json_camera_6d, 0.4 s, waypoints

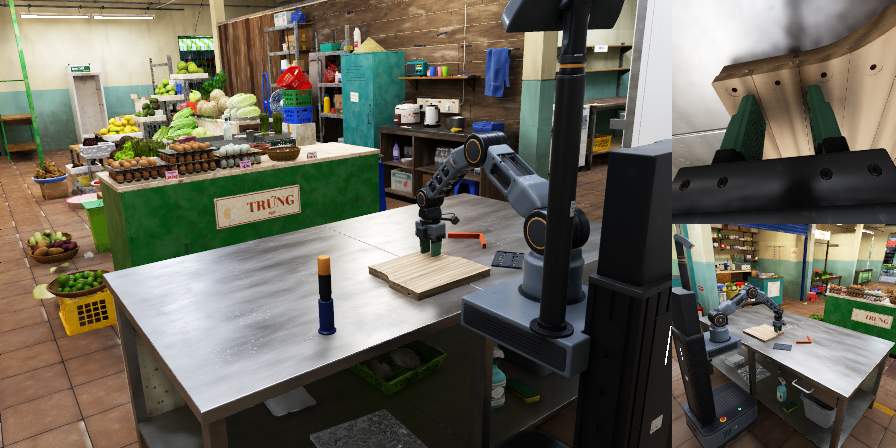R 326 92 1839, 6 96 28, 56 20 -80, 40. Base. Camera 1415, -4 -96 -28
{"arm": {"position": [0.326, 0.092, 1.839], "rotation": [0.827, -0.207, 0.523, 0.559, 0.200, -0.805], "gripper": 0.040}, "base": [0.000, 0.000, 0.000]}

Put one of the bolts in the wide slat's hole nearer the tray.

{"arm": {"position": [0.327, 0.081, 1.835], "rotation": [0.826, -0.208, 0.524, 0.560, 0.200, -0.804], "gripper": 0.048}, "base": [0.000, 0.000, 0.000]}
